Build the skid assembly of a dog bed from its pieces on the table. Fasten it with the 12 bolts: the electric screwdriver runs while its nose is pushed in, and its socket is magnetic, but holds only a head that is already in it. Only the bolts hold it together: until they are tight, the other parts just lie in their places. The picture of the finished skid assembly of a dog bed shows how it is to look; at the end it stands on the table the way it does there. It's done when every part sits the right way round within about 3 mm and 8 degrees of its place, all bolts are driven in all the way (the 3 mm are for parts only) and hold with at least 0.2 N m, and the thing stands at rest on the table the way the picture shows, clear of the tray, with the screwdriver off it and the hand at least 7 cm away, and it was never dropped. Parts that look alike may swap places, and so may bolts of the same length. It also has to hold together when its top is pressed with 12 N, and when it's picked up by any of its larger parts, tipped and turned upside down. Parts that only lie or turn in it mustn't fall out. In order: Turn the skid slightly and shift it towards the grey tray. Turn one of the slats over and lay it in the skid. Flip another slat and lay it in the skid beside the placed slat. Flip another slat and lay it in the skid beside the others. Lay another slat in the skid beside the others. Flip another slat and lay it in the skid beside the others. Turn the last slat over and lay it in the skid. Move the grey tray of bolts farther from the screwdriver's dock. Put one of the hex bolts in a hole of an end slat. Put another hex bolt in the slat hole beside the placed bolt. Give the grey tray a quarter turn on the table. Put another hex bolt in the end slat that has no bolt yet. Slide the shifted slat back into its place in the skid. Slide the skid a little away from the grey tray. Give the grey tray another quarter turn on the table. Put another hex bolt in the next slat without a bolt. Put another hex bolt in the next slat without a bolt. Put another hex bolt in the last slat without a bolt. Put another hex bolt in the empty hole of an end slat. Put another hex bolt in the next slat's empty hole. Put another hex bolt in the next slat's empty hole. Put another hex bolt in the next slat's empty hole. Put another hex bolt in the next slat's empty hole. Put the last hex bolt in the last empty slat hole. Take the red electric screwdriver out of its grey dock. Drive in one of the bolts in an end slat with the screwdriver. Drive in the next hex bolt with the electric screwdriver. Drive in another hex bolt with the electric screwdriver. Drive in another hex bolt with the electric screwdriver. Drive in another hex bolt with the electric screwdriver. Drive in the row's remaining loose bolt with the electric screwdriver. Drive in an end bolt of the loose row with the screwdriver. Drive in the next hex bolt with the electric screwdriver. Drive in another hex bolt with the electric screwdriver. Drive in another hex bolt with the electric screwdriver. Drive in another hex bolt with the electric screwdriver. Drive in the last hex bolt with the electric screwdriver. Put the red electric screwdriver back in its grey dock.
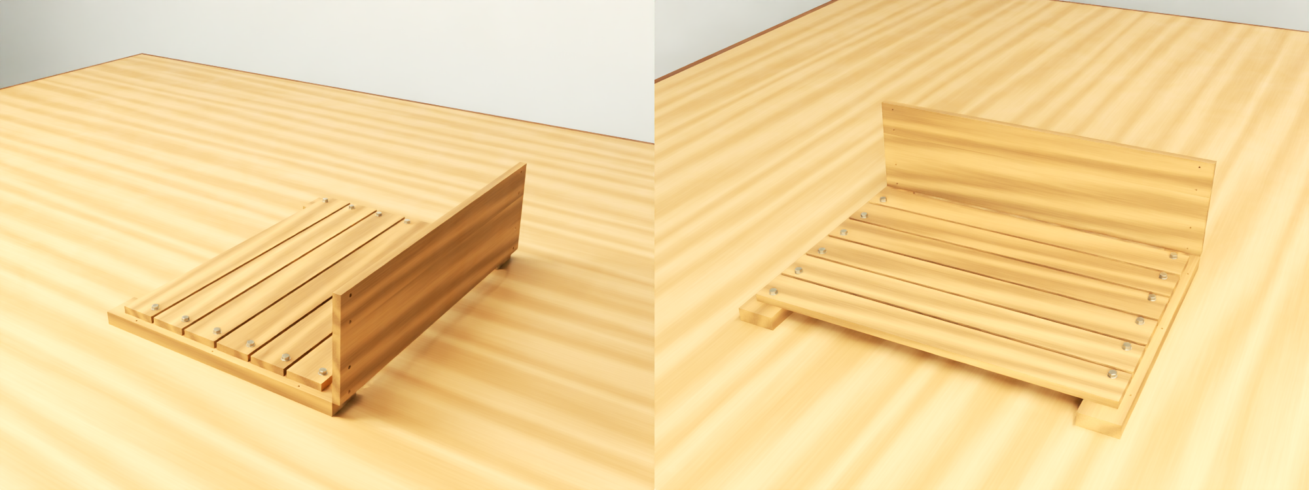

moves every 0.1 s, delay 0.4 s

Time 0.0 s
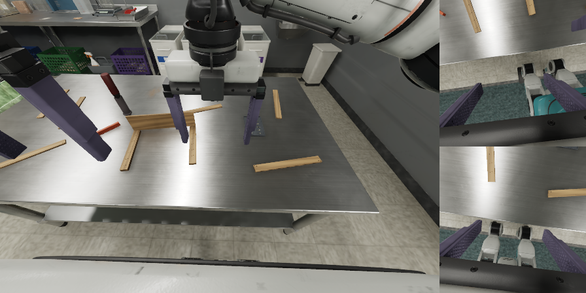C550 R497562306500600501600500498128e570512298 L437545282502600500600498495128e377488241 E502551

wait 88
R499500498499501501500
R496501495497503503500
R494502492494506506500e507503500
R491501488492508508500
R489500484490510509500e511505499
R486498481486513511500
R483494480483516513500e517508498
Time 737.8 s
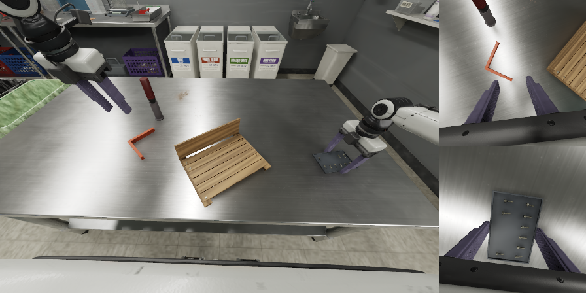C550 R621631337501600499516499401096e625547264 L419570344507598520597498477056e376525273 E502551

hold
hold
hold
hold
hold
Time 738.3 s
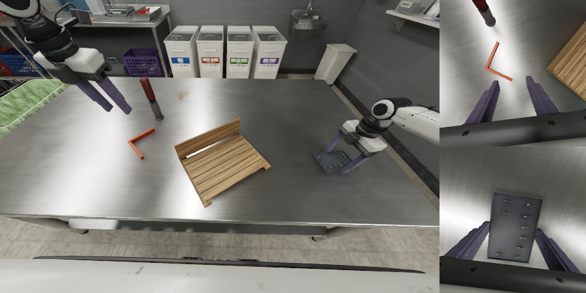C550 R621631337501600499516499401096e625547264 L419570344507598520597498477056e376525273 E502551

hold
hold
hold
hold
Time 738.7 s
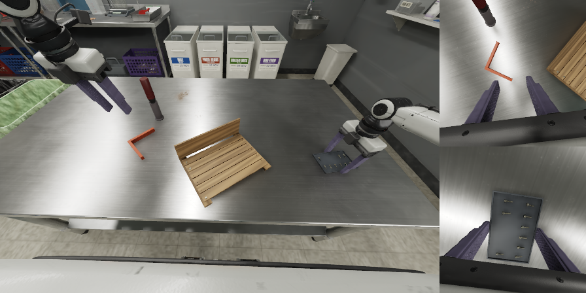C550 R621631337501600499516499401096e625547264 L419570344507598520597498477056e376525273 E502551

R499499501
R499497501
R499494501
R499488501500499500500
R500484501501496500500
R501481500501491500500
R501484499500486500500
R500489500500480500500
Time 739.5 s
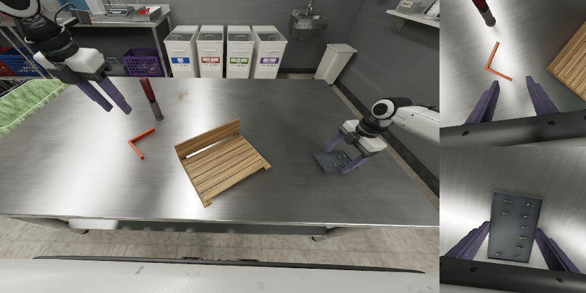C550 R621630336500600498517498401096e625546264 L419570344507598520597498477056e376525273 E502551

R500493500500475500500
R500494500500474500500
R500495500500474500500
R500495500500474500500e500496500
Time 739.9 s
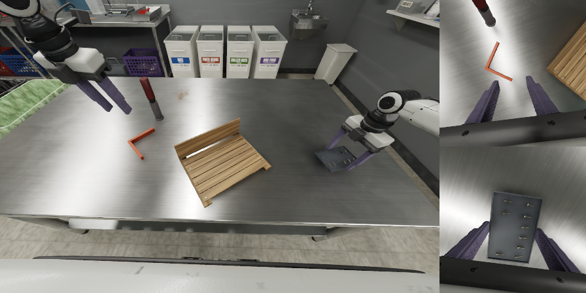C550 R621624336501600499534499406096e626545263 L419570344507598520597498477056e376525273 E502551

R500496500500474500500
R500497501500473500500
R500498500500473500500
R500497500500474500500
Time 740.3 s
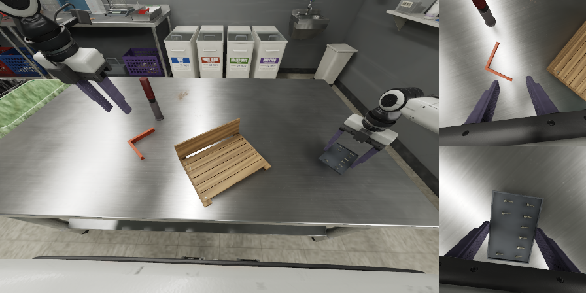C550 R622624336501600499569499427096e626544263 L419571344507598520597498477056e376525273 E502551

R500497499500474500500
R500497500500473500500
R500498500501473500500e501497500
R499499500500474500500
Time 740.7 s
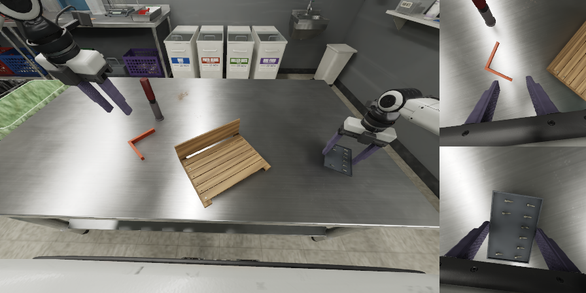C550 R622624336501600499592499462096e625545263 L419571344507598520597498477056e376526273 E502551

R500500500500476500500
R499503500500479500500
R500505500500485499500
R500506500500491499500
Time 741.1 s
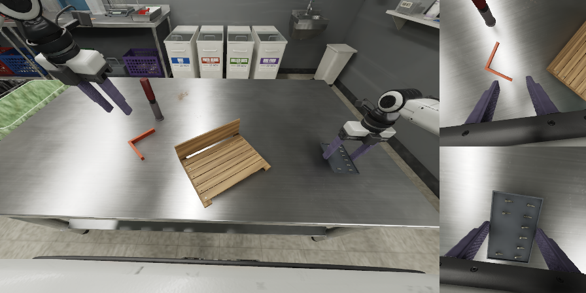C550 R623625336500600500600500503096e625545263 L419572344507598520597498477056e376526273 E502551

R500506500500496500500
R499506500
R499504500
R500502499
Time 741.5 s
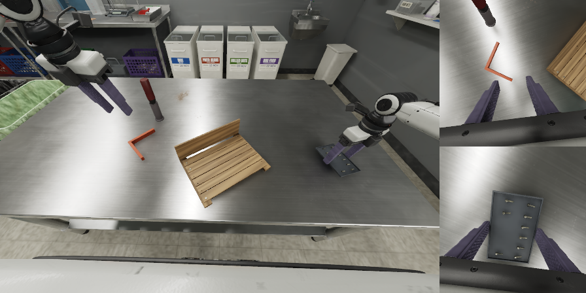C550 R623628336501600500595499530096e625546264 L419572344507598520597498477056e376526273 E502551

R500500499
R500499499500499500500
R500501500500499500520
hold
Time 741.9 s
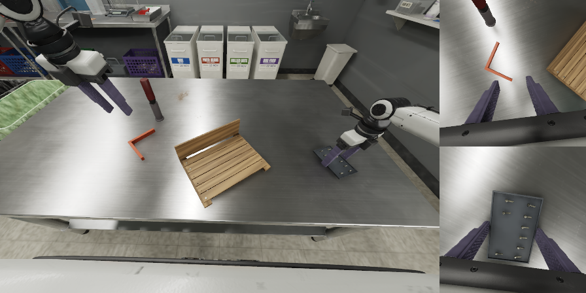C550 R623632336501600500595499532096e624547264 L419572344507598520597498477056e376526273 E502551

hold
hold
hold
R500501499
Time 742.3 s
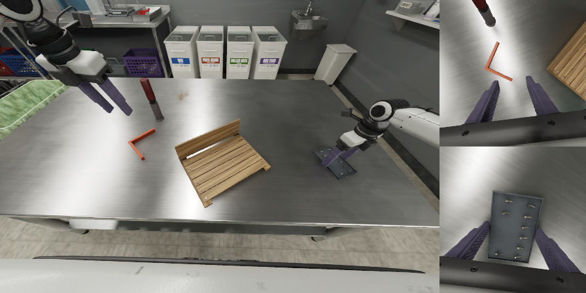C550 R623632336501600501594499533096e625548264 L420572344507598520597498477056e376526273 E502551

R500499499
R500495499
R500487500
R500479500
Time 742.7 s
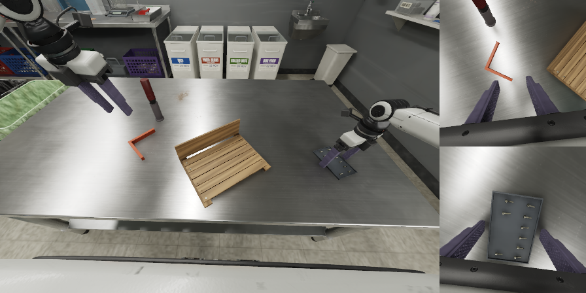C550 R623632336501600501594499533115e625548264 L420572344507598520597498477056e376526273 E502551

R501473500
R500471500e504487499
R500475499
R500482500
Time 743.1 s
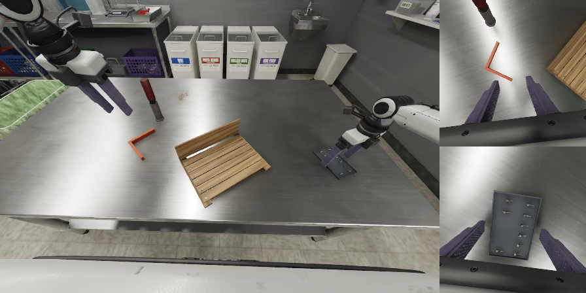C550 R623627336501600501594499533116e626546263 L419572344507598520597498477056e376526273 E502551

R500489500
R500496500
R500499500
hold
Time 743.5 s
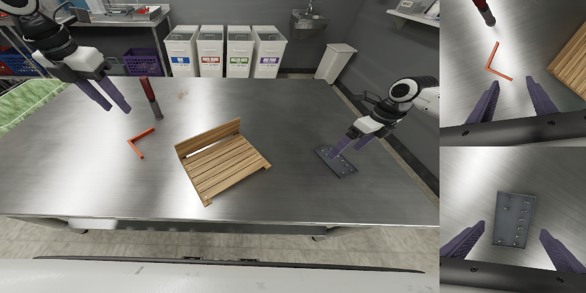C550 R623614336501600501594499533116e627540263 L420570344507598520597498477056e376525273 E502551

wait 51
R499498500499499499460
R498496500497496498460
R496494500494491496460
R494493499490485493500
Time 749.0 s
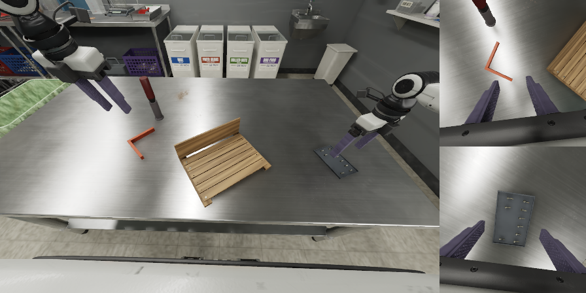C550 R623613336501600500594499533116e627539263 L420570344507598520597498477056e376525273 E502551

R492493499488481491460
R491495500487479488460
R490498500487477486460
R489500502488477485460
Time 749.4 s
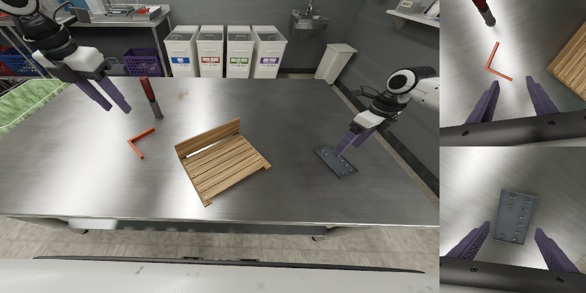C550 R622610336507599492589497546075e623539268 L419570344507598520597498477056e376525273 E502551

R488502503490477484460
R488504503492477484475
R488505504493477483500e483500514
R488505505494477482500
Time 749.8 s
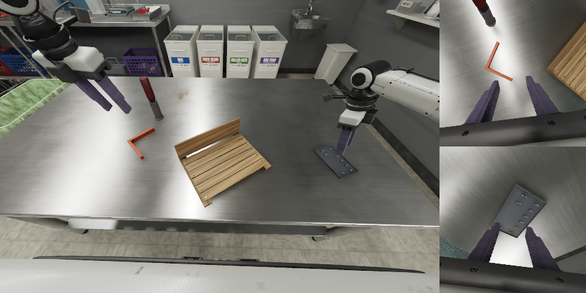C550 R618609337532593480567493574035e614538279 L420570344507598520597498477056e376525273 E502551

R487506507496477482500
R487508508497477482500
R486509508499477482500
R486511508501477482500
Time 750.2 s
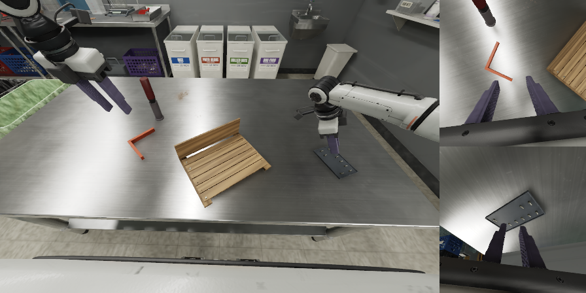C550 R612611339561578487534489594010e607540286 L420571344507598520597498477056e376526273 E502551

R486514508502479483500
R488516507503482486500
R491516505502486490500
R494513504502492494500
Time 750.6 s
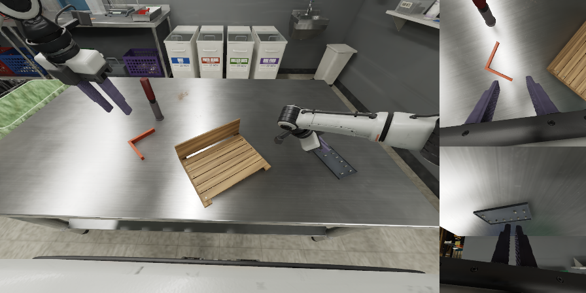C550 R606615343581557512495487599010e600544290 L419571344507598520597498477056e376526273 E502551

R496508502501496497500
hold
R500501500
hold
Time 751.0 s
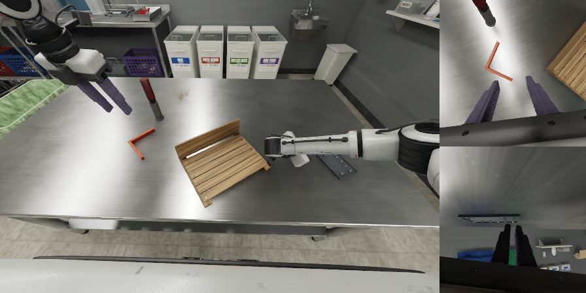C550 R602621346585542531472486595010e595550291 L419571344507598520597498477056e376526273 E502551

hold
hold
hold
hold
hold
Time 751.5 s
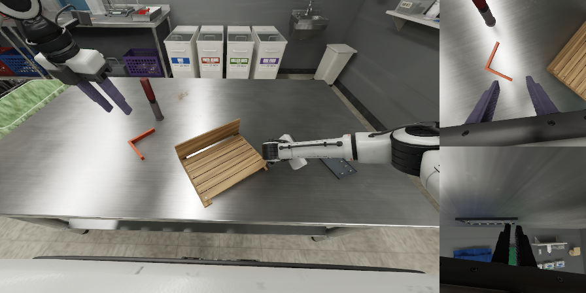C550 R601622346585542532471486595010e594551292 L420571344507598520597498477056e376526273 E502551

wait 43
R501500500
R505500502
R511501504
R519502506e507495498
R525503508
R526503508
R523503507
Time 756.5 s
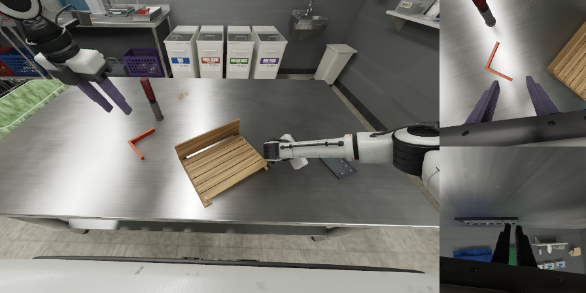C550 R604623347585542532471486595010e595551291 L420571344507598520597498477056e376526273 E502551

R514505504
R506507502
R501506501
R500505501
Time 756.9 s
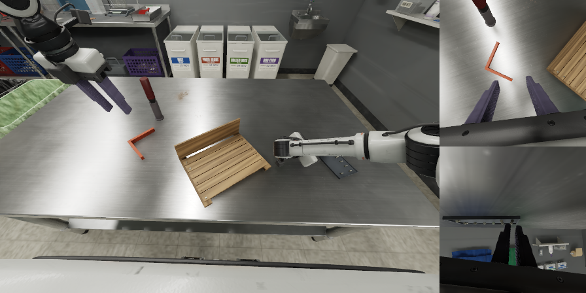C550 R615624350585542532471486595010e599549289 L419570344507598520597498477056e376525273 E502551

hold
hold
R500501500500499500489
hold
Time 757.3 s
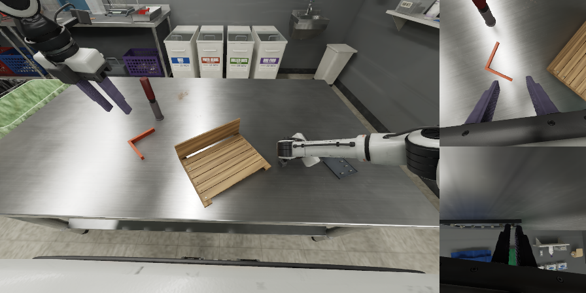C550 R616626351585542532471486595010e599550289 L420571344507598520597498477056e376525273 E502551

hold
hold
hold
hold
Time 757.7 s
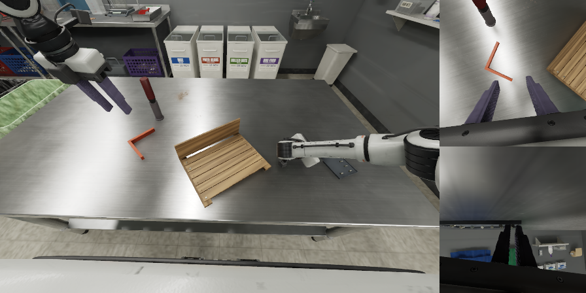C550 R616626351585541533470486594010e599550289 L420571344507598520597498477056e376525273 E502551

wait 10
R500501499
R499498499
R496493499499500502500
R490487498499500505500
R481484495498501507500
R471484493496501510500
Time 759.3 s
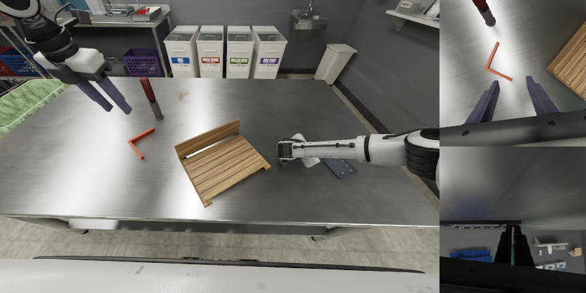C550 R616626350585542533470486594005e599550289 L420571344507598520597498477056e376525273 E502551

R462486492495500513500e502483502
R456489490495500514500
R452492489495500514500
R450494490495500515500
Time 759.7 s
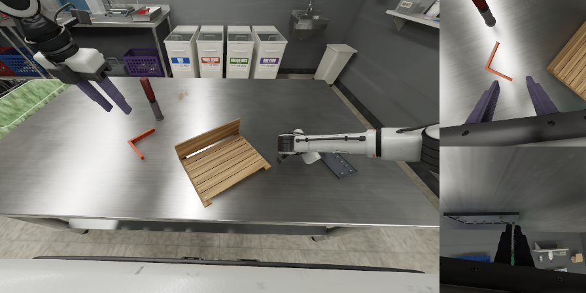C550 R608620349580552531472486595005e602545288 L419571344507598520597498477056e376525273 E502551

R450496490495500515500
R451496489495500514500
R451497488495499513500e489497507
R451497488495499513500 Le500498500
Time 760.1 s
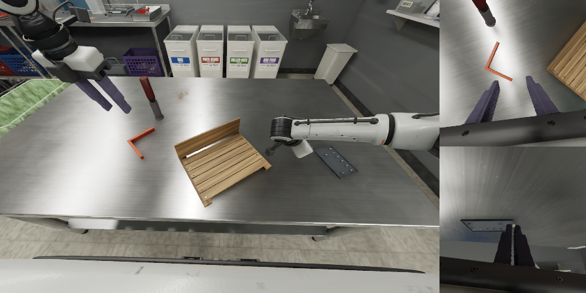C550 R587615344566570527474487596005e601540290 L420570344507598520597498477056e376525273 E502551

R450496489495500513500
R450498489495500514500
R450500488495500514500
R450499489495500514500
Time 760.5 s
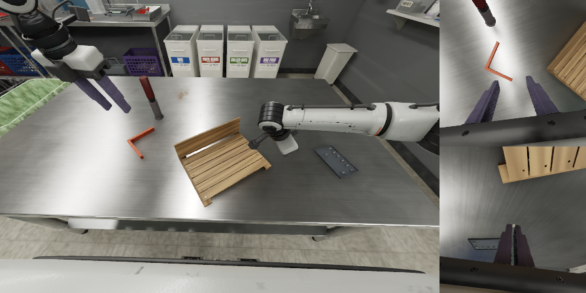C550 R565613339549584522475489596005e596538293 L420570344507598520597498477056e376525273 E502551

R450499488495499513500
R450499488496499513500
R450499489496500513500
R450499489495500513500
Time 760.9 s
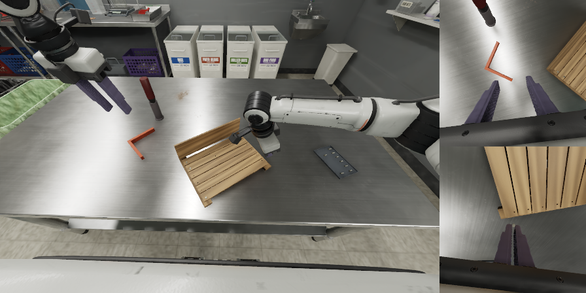C550 R543613334531594515478492597005e589541296 L419570344507598520597498477056e376525273 E502551

R449499489495499514500
R449500488495499514500
R450501487495500514500e483508502
R450502488496500514500
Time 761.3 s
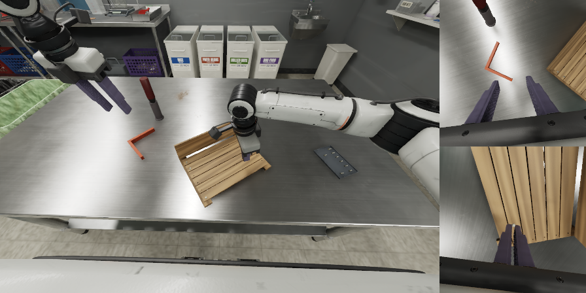C550 R520613329512599508478494597005e581544298 L419570344507598520597498477056e376525273 E502551

R450503489496499514500
R455506490496499512500
R461506492497500510500
R472506493498500507500
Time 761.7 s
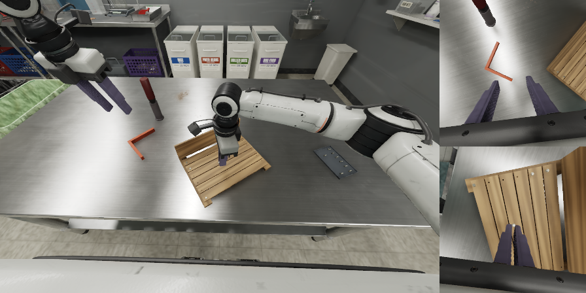C550 R497614323491600501479497598005e573549299 L420571344507598520597498477056e376525273 E502551

R483505496499500504500
R493503499
R498501500500500501500
hold
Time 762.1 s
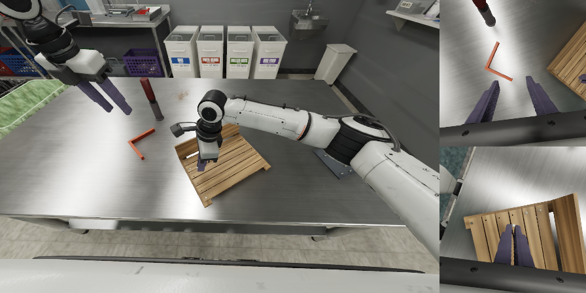C550 R480617319477597495478499598005e566555299 L420571344507598520597498477056e376525273 E502551

hold
hold
hold
hold
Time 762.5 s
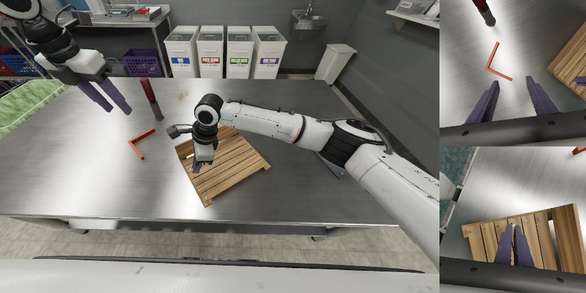C550 R478618319475597495478499598005e565556298 L420571344507598520597498477056e376525273 E502551

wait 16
R500504500
R500511499
R500515499
R500515499
R500512500
R500509500
R500505501
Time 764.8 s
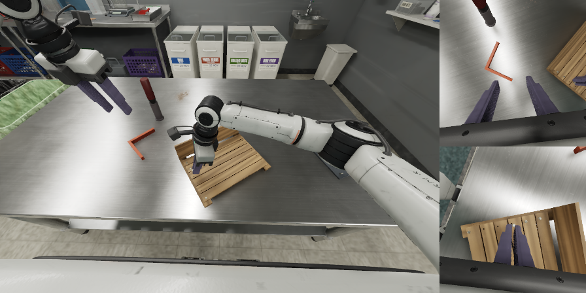C550 R478621319475597495478499598005e565558298 L420571344507598520597498477056e376525273 E502551

R500502502
R500501501
R499501501
R499501500
